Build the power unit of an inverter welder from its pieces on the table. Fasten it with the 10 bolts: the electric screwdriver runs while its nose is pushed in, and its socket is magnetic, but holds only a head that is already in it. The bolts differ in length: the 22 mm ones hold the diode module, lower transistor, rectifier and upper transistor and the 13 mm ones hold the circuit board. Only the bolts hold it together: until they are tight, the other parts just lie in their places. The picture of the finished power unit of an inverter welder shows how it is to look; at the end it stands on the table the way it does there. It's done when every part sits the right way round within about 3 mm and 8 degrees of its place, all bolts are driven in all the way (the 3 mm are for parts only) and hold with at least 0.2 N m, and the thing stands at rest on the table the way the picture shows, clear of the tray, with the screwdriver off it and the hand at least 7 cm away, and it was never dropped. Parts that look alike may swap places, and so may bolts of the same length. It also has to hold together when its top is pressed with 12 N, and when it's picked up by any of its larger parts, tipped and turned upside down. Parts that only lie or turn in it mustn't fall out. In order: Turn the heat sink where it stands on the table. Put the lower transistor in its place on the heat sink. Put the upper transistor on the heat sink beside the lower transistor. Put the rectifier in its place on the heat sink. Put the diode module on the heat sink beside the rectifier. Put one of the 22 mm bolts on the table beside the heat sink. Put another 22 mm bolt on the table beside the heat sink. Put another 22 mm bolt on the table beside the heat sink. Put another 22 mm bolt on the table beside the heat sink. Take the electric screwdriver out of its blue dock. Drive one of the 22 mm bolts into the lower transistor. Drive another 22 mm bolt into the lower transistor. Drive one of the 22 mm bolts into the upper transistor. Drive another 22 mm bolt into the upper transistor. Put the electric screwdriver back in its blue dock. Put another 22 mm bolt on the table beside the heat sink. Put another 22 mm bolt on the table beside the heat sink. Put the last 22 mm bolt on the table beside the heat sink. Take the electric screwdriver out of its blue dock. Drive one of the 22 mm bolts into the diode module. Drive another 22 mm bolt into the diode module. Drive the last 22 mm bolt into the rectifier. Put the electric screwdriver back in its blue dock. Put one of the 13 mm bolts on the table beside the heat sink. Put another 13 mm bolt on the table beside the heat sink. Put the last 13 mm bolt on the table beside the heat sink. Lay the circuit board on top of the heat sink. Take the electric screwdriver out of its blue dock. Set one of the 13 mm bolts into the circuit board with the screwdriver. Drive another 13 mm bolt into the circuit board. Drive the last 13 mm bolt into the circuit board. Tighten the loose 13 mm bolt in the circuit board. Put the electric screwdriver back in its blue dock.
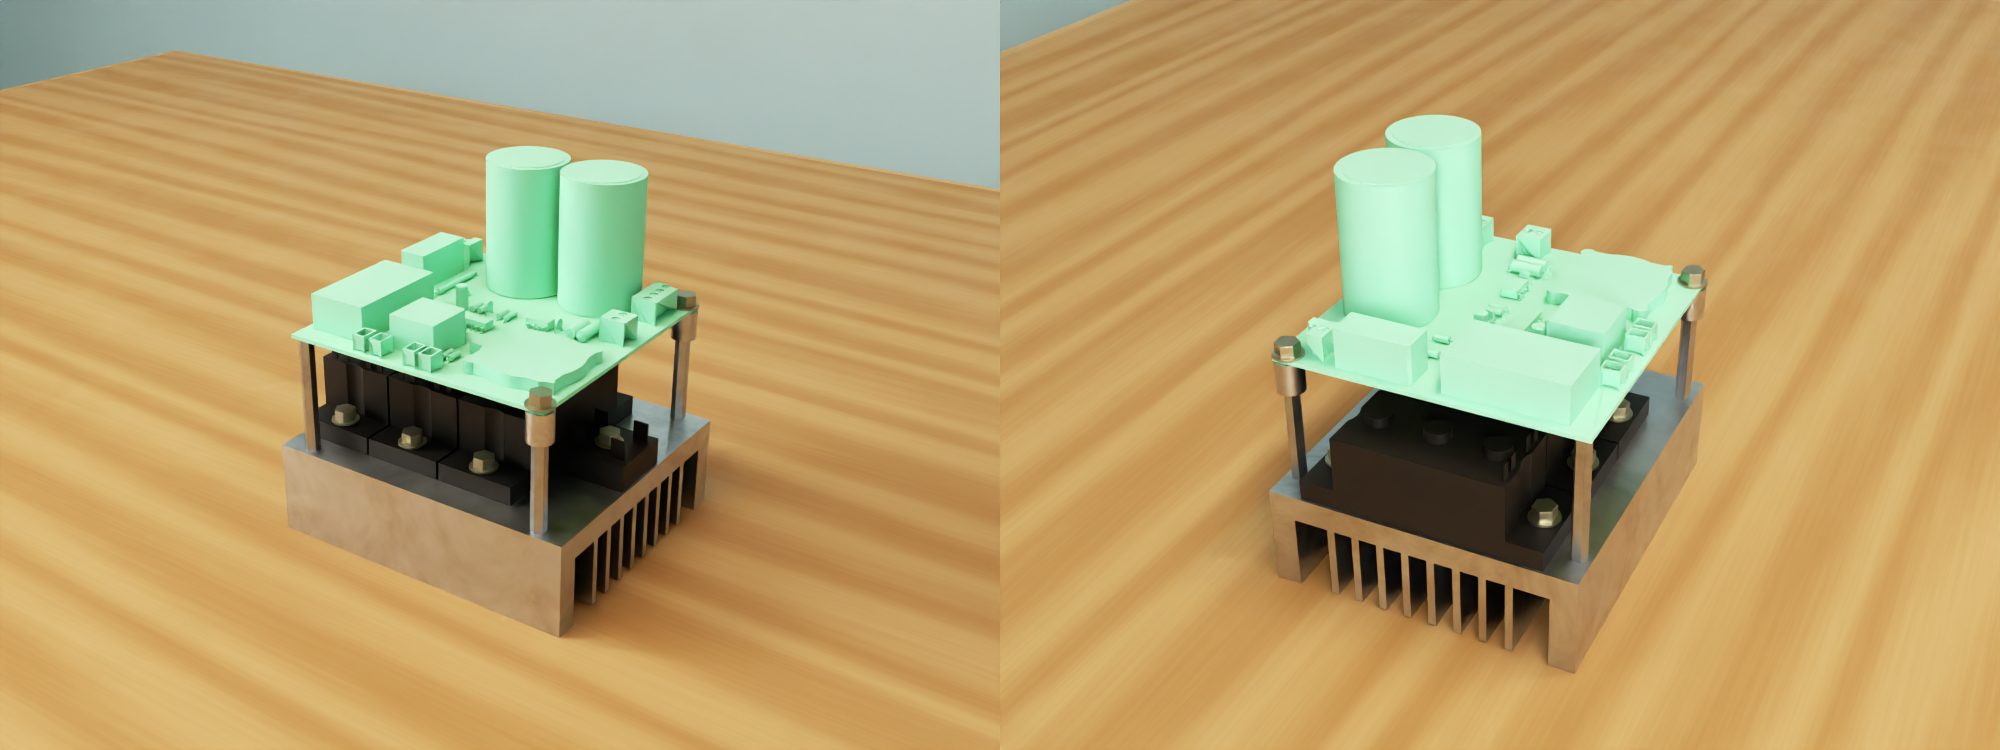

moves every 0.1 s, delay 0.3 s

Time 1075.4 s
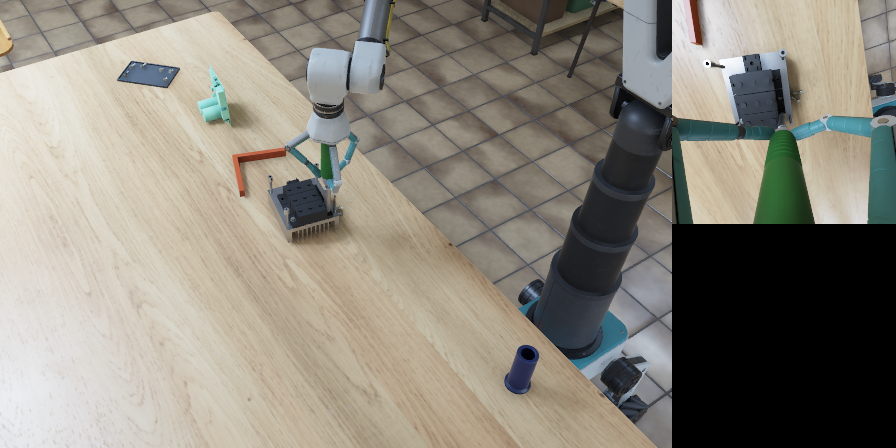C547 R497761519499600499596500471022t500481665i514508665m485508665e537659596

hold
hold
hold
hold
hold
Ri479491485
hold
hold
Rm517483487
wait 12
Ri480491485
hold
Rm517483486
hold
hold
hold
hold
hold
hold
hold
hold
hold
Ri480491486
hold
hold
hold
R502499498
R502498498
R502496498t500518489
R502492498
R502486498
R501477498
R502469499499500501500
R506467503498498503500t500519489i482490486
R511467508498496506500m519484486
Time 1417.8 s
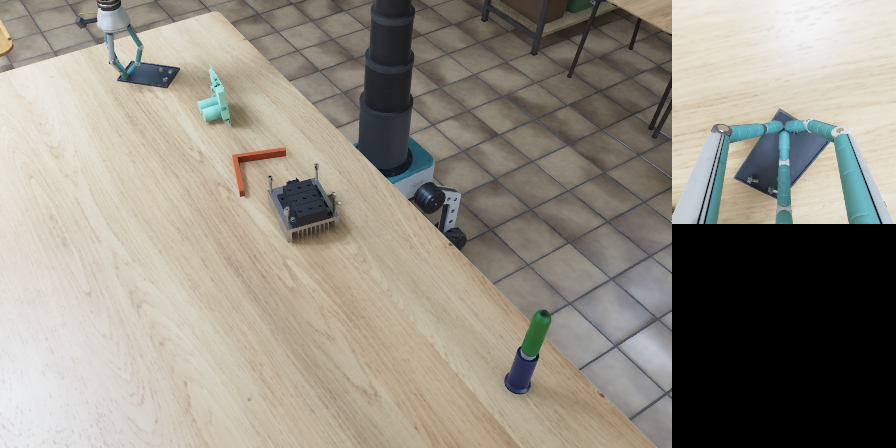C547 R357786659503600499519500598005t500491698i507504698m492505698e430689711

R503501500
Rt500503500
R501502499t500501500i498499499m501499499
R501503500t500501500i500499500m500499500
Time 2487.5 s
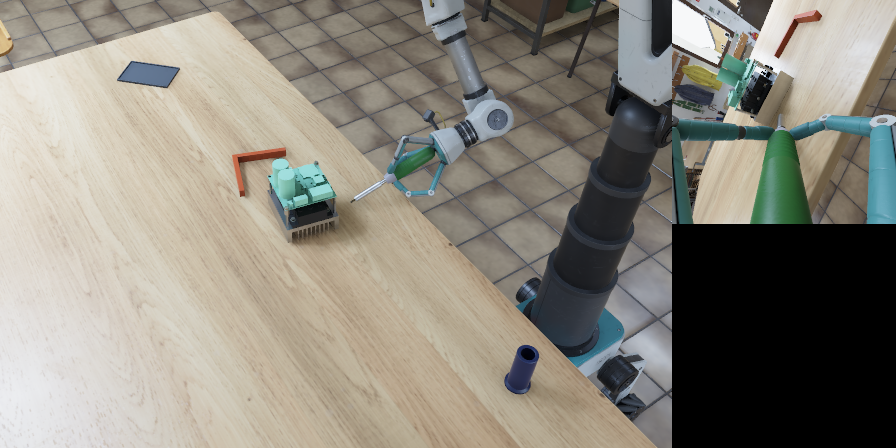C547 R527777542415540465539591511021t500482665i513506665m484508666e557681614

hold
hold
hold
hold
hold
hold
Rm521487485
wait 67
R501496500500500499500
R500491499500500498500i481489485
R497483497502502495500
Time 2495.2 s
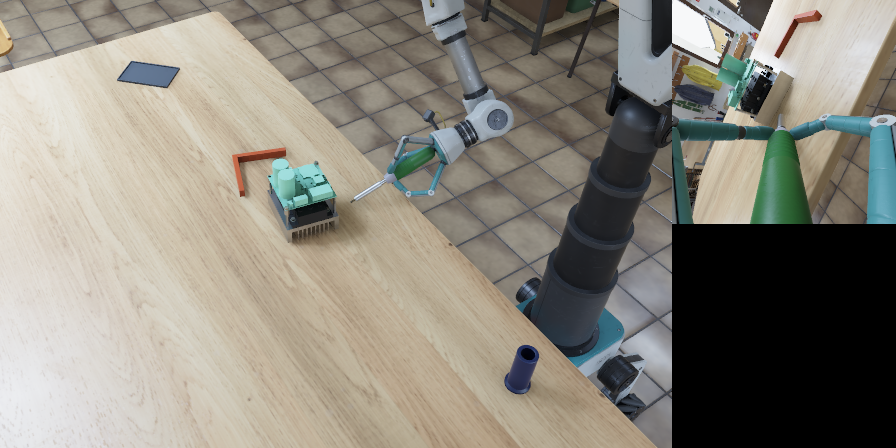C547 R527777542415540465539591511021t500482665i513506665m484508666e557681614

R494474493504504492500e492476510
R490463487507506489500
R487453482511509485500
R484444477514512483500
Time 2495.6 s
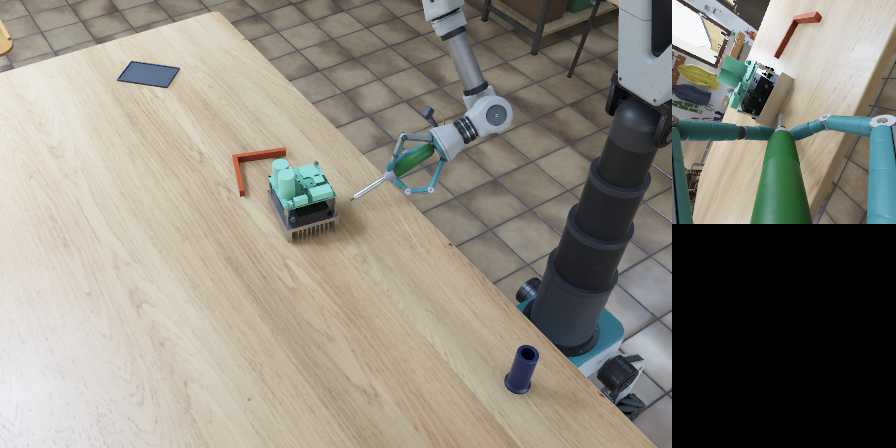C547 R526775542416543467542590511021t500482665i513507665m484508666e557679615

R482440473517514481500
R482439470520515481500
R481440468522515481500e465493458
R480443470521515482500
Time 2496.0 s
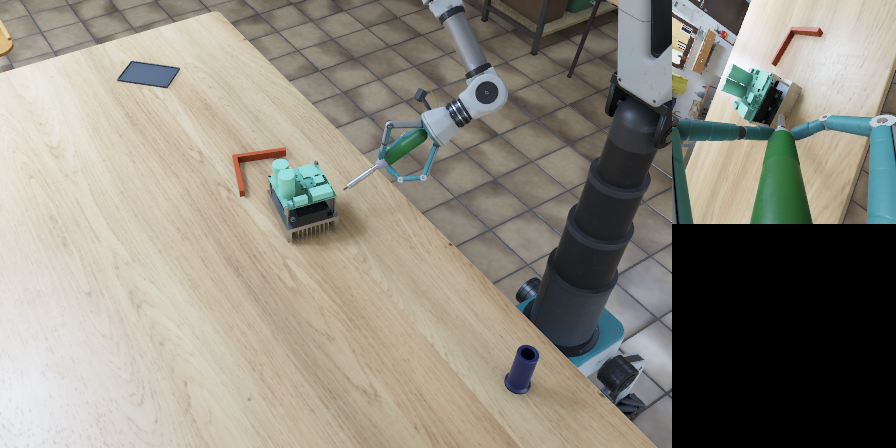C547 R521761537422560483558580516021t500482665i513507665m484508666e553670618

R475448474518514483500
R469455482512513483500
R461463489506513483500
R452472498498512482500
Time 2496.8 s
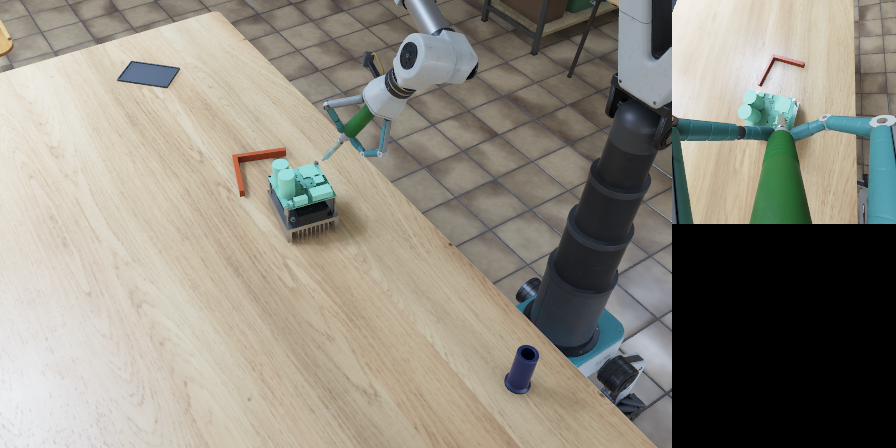C547 R502734528456586524590543512021t500482665i513507664m484508666e536660598

R437488512485511481500e496485497
R444490510487510483500
R452491509490509486500
R464494507493507489500
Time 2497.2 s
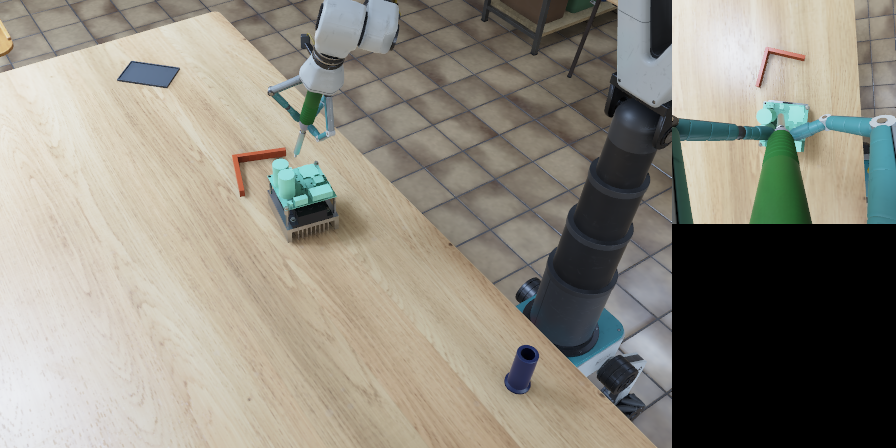C547 R482732532480597514598521494021t500482665i513507664m484507666e536653603

R476495505495505493500
R487496503497503496500i482488486
hold
hold
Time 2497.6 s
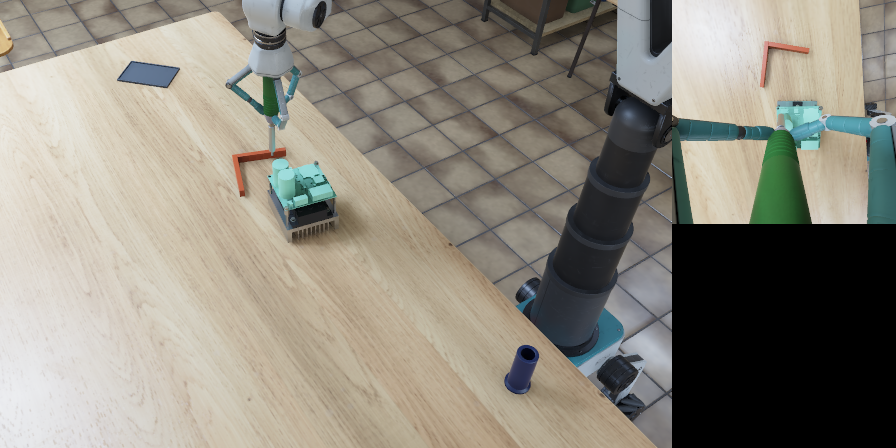C547 R468731535498600503598503483021t500482665i513507664m484507666e533650598

R501497500500500501500
hold
hold
hold
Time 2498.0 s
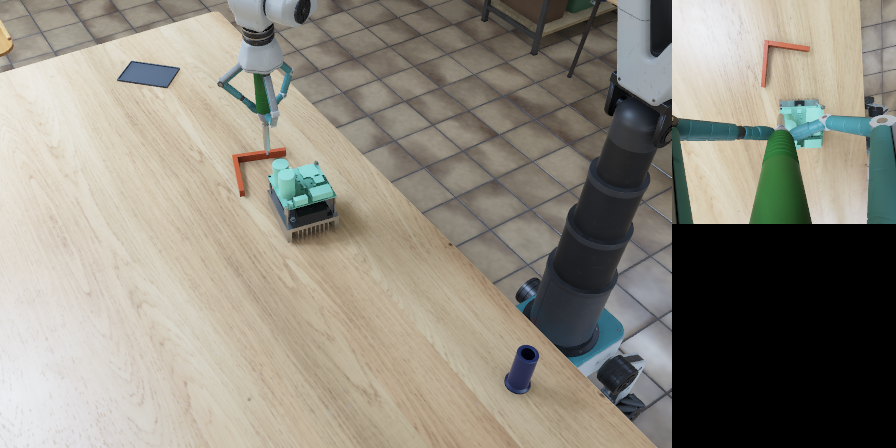C547 R465731535500600501598500481021t500482665i513506664m484507666e532650596

hold
hold
hold
hold
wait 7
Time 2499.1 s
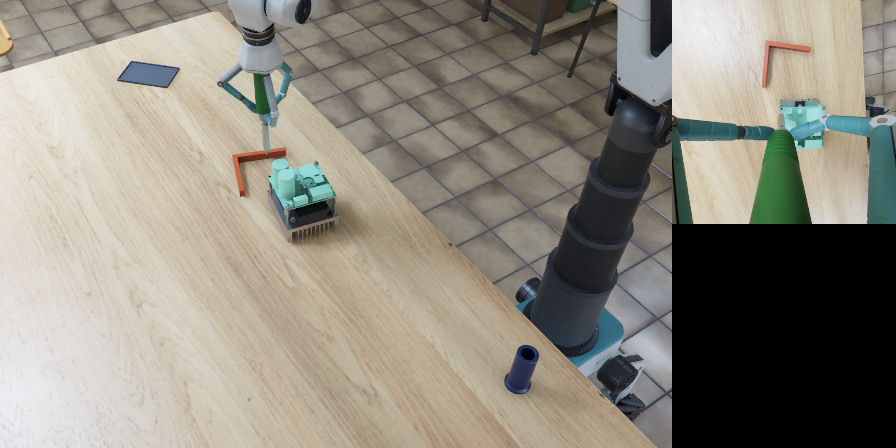C547 R465731535500600501598500481021t500482665i513506664m484507666e532650596

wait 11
Ri482489487
hold
hold
hold
hold
hold
hold
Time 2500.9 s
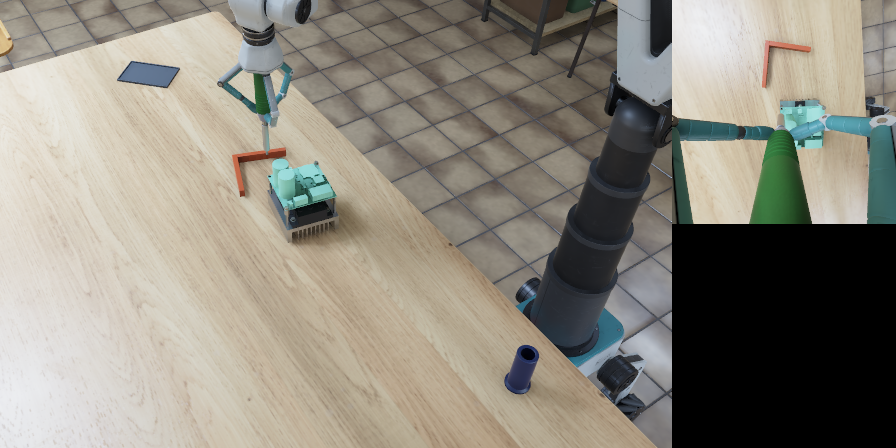C547 R465731535500600501598500481021t500482665i513506664m484507666e532650596

hold
hold
hold
hold
hold
hold
hold
hold
hold
Rm521487484
hold
hold
hold
hold
hold
hold
hold
hold
hold
hold
hold
Rt500517489
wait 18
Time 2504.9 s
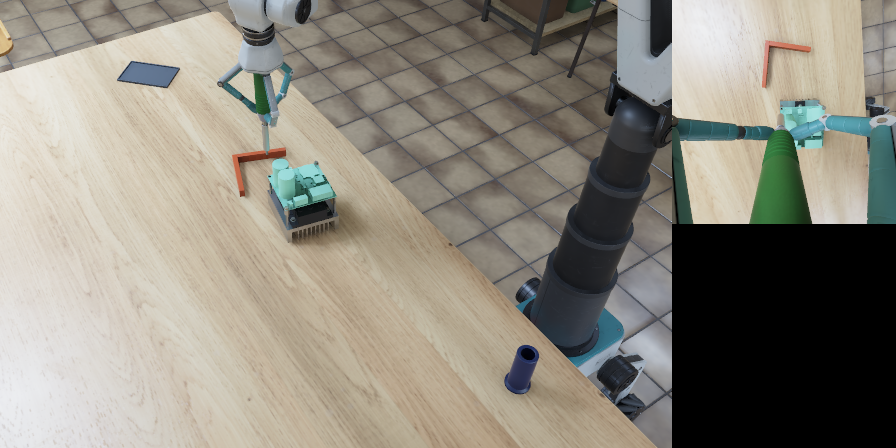C547 R465731535500600501598500481021t500482665i513506664m484507666e532650596

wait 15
Ri482489488
hold
hold
hold
hold
R502501500
R502506500
R502515500499500500500
R502524499
R502529499
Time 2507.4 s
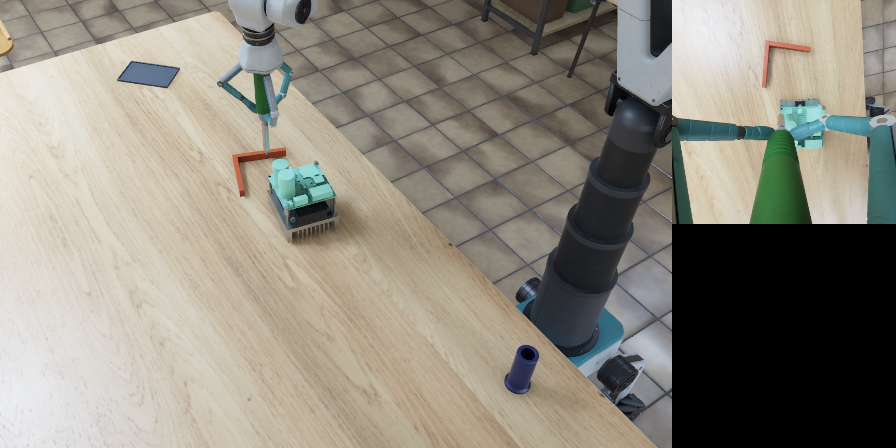C547 R465731535500600501598500481021t500482665i513506664m484507666e532650596

R503528499499500500500
R503522500
R502514500
hold
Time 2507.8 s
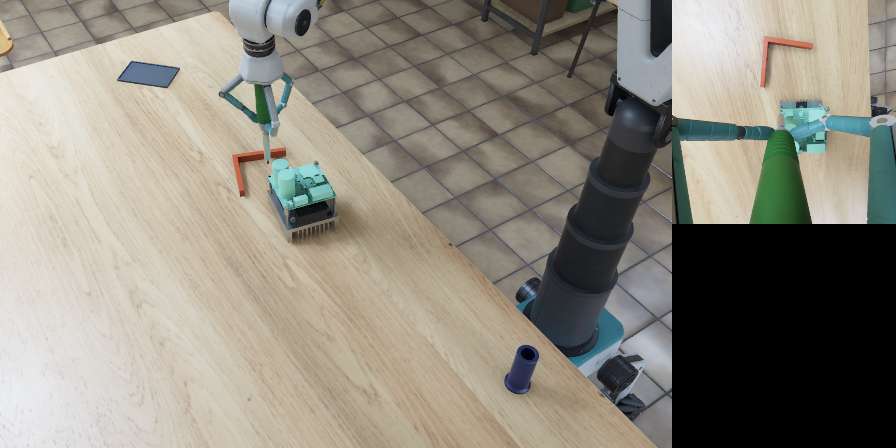C547 R465738535500600501598500481021t500482665i513506664m484507666e533653595

R502501499
hold
hold
hold
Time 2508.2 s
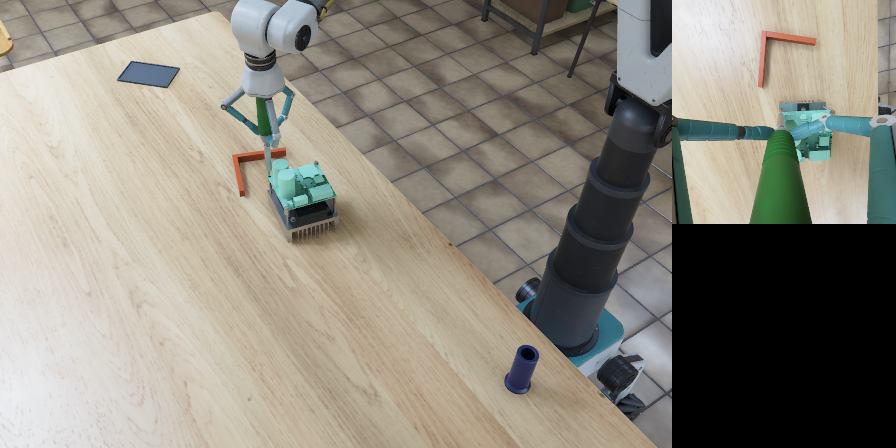C547 R465745535500600500598500481021t500482665i513506664m484507666e533656595

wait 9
Ri483488488
hold
hold
hold
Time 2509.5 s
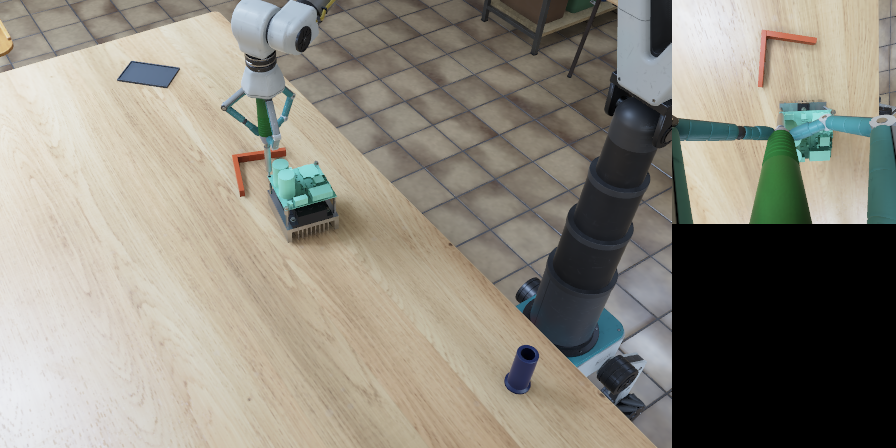C547 R465745535500600500598500481021t500482665i513506664m484507666e533656595

hold
hold
hold
hold
Ri482489488
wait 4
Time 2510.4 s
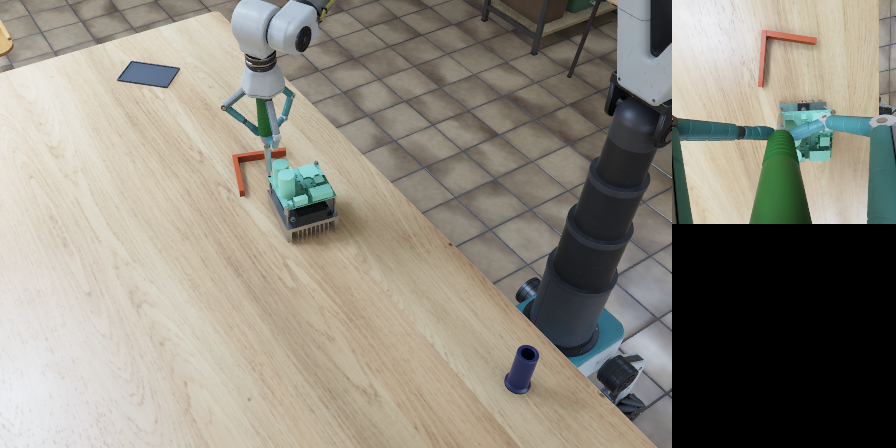C547 R465745535500600500598500481021t500482665i513506664m484508666e533656595

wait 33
Ri483489489
hold
hold
hold
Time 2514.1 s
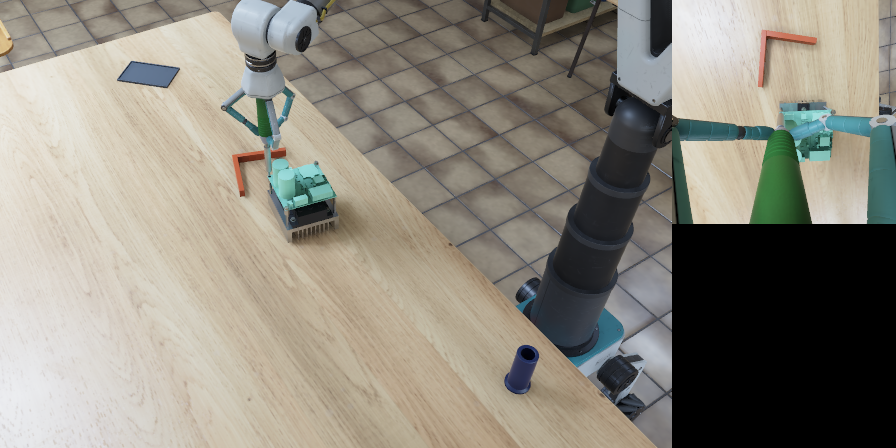C547 R465745535500600500598500481021t500482665i513506664m484508666e533656595

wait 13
Rt500518489
hold
hold
hold
hold
hold
hold
hold
hold
hold
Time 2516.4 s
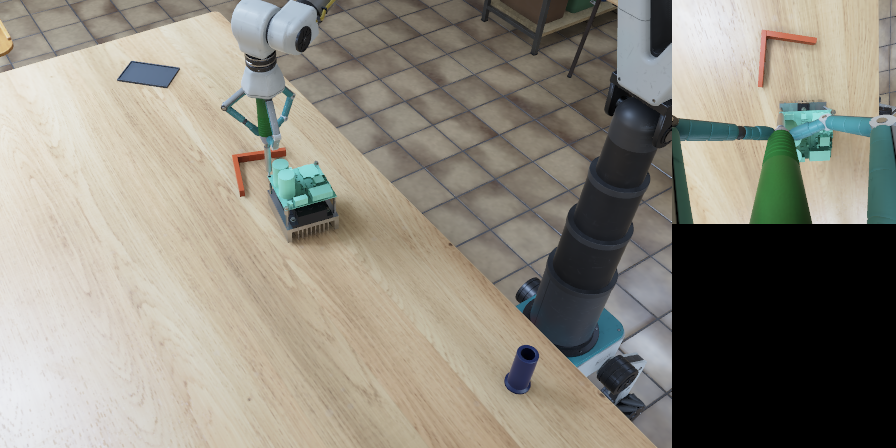C547 R465745535500600500598500481021t500482665i513506664m484508666e533656595

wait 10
Ri482490489m520486484
hold
hold
Ri483489489
hold
hold
hold
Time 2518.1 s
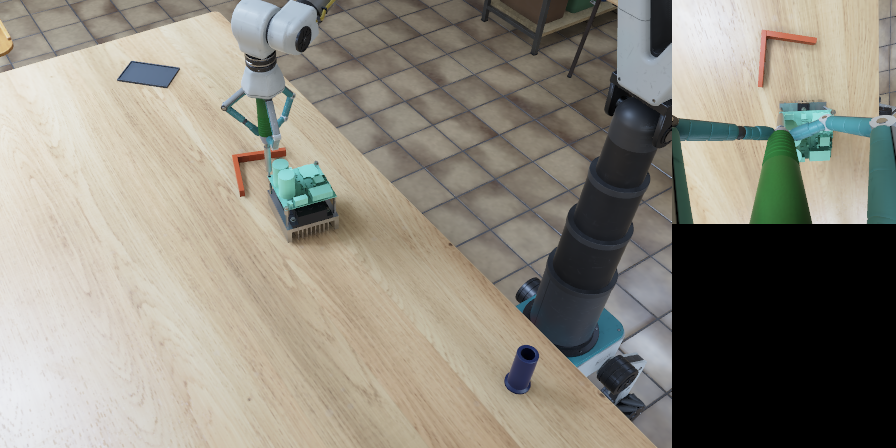C547 R465745535500600500598500481021t500482665i513507664m484507666e533656595

hold
hold
hold
hold
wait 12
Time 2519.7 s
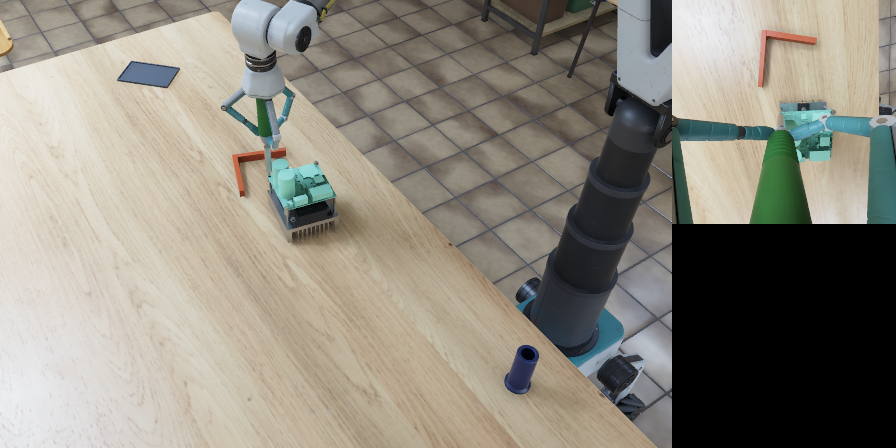C547 R465745535500600500598500481021t500482665i513506664m484507666e533656595

hold
hold
hold
hold
Rm521487483
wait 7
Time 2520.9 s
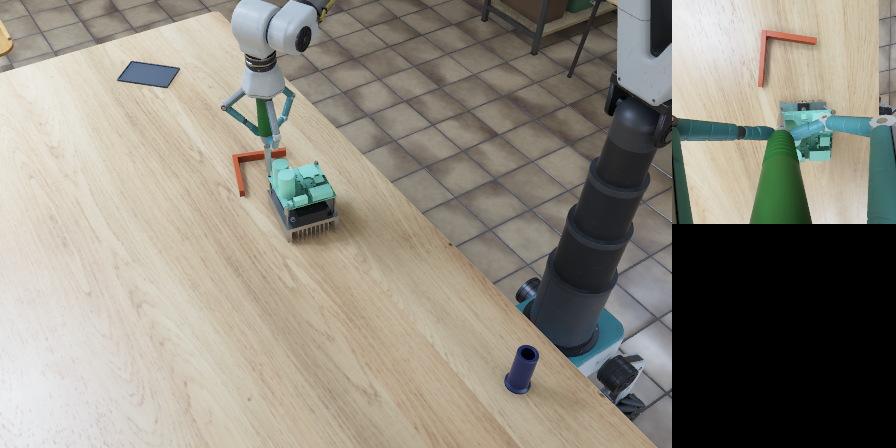C547 R465745535500600500598500481021t500482665i513506664m484508666e533656595

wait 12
Rt500518488
hold
hold
hold
hold
hold
hold
hold
hold
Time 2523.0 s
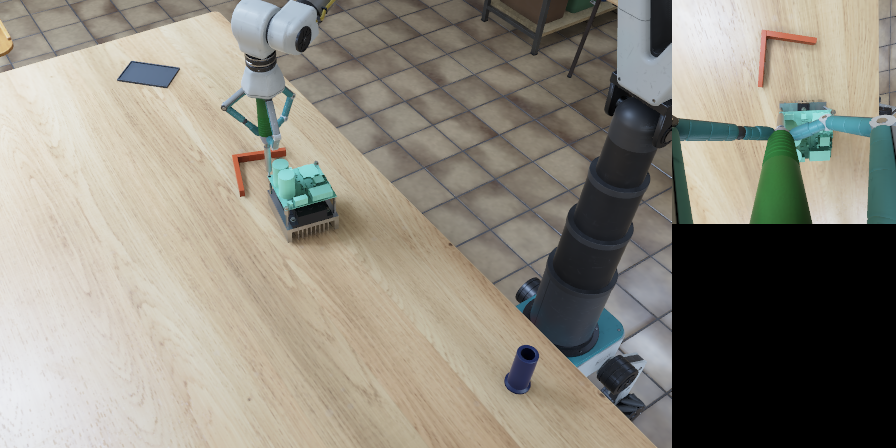C547 R465745535500600500598500481021t500482665i513506664m484508666e533656595

hold
hold
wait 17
R502498500
R502499500
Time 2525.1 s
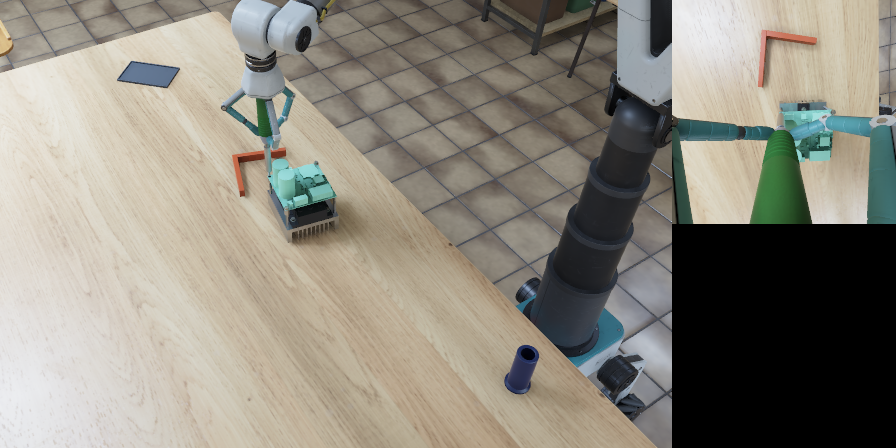C547 R465745535500600500598500481021t500482665i513506664m484508666e533656595

R502500500
R502500500
R501500500
R501500500
R501501499
R502501499
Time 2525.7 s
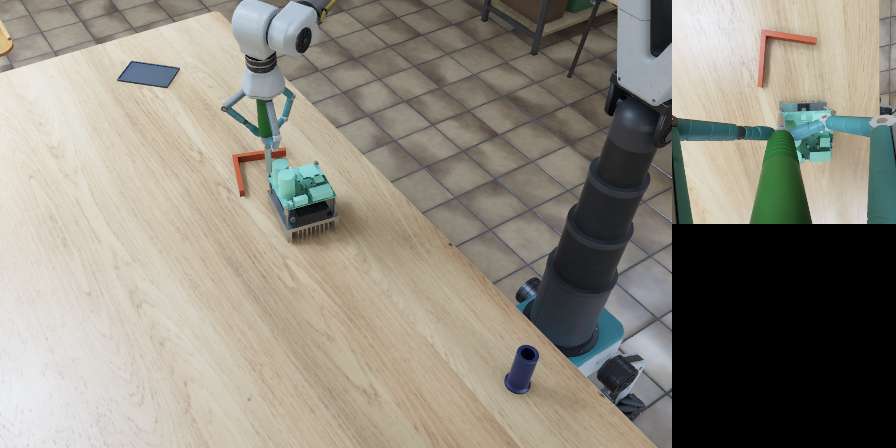C547 R466746535500600500598500481021t500482665i513506664m484508666e533656595

R502501499
R502500500
hold
hold
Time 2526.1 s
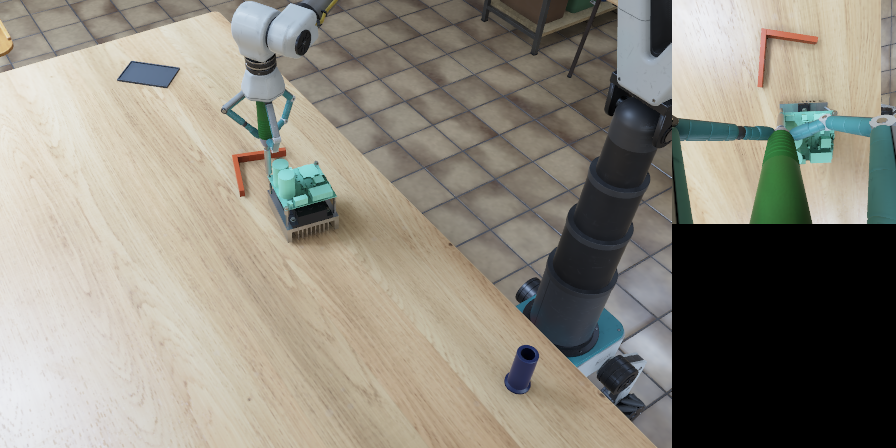C547 R465747535500600500598500481021t500482665i513506664m484508666e533656594

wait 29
Ri483488490
hold
R502499500t500517489
hold
